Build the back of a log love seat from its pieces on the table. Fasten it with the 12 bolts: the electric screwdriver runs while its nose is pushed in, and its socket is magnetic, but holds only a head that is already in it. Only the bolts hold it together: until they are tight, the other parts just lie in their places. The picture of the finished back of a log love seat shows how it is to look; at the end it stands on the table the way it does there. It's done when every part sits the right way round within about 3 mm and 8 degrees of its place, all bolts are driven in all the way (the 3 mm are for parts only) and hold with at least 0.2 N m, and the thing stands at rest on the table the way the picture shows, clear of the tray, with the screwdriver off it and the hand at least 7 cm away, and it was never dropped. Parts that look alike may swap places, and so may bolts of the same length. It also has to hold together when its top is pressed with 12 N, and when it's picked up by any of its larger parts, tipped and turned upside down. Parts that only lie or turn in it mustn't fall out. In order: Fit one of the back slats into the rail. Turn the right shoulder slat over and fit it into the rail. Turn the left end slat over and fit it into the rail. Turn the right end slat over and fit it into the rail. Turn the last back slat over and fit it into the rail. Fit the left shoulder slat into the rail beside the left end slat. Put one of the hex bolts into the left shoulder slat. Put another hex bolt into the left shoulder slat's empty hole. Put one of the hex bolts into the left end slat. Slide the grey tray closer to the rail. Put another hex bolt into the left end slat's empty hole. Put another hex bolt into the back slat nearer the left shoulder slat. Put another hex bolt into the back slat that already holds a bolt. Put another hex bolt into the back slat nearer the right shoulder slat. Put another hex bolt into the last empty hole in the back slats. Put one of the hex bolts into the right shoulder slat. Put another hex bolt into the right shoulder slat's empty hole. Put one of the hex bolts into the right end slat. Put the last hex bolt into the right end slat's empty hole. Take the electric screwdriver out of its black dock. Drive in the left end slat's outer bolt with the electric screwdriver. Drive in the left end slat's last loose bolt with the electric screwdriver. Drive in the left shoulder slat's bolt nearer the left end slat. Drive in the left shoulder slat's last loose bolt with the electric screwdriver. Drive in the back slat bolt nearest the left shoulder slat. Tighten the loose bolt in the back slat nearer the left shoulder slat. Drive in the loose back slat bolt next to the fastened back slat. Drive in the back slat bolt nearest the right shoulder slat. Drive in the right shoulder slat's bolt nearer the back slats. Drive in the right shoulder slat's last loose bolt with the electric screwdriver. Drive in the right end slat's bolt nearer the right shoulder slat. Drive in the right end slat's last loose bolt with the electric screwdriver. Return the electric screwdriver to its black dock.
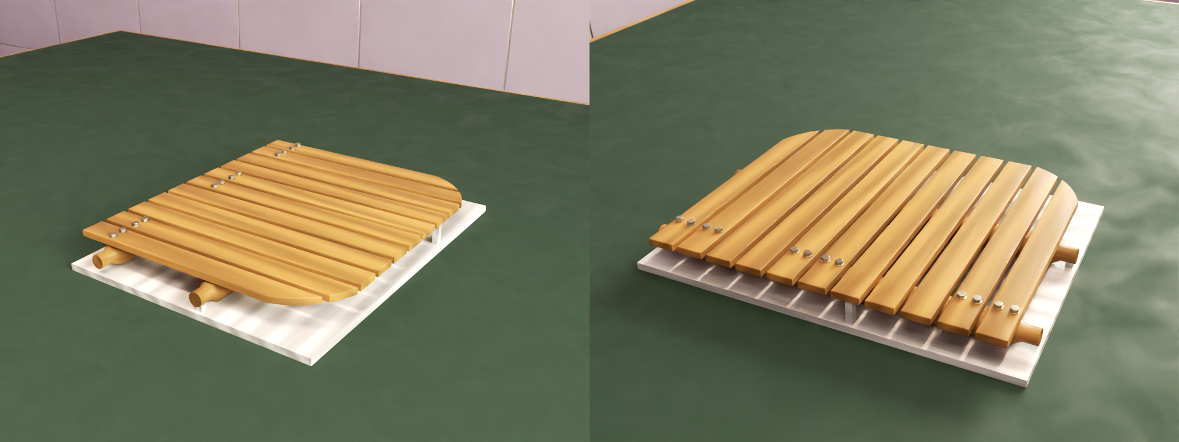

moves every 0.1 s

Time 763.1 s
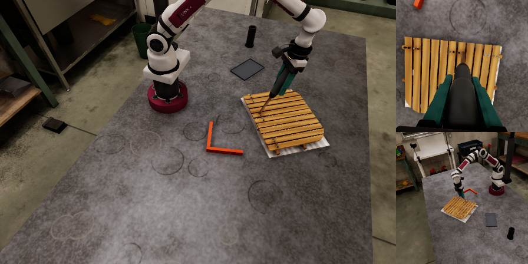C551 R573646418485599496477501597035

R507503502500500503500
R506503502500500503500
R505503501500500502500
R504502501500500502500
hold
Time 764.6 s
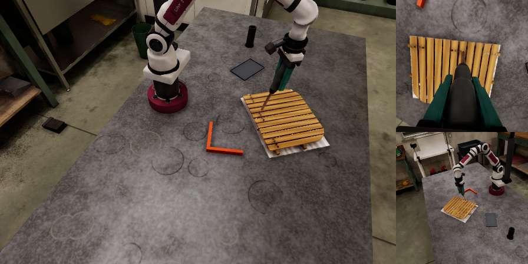C551 R570638416497600499477500597035

R485488494503500485500
R487490494503500487500
R490493495502500491500
R495496497501500496500
R499498499500500499500
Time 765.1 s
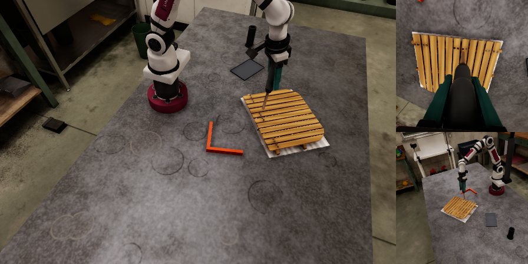C551 R564634413518598504477501597035

R500499500
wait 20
R500500500
R500503500
R500506500
R499510500
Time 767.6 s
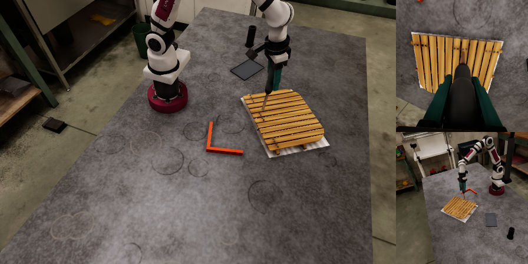C551 R564636413518598504477501597035

R499512499
R499510499
R499507500
R499505500
R499503500
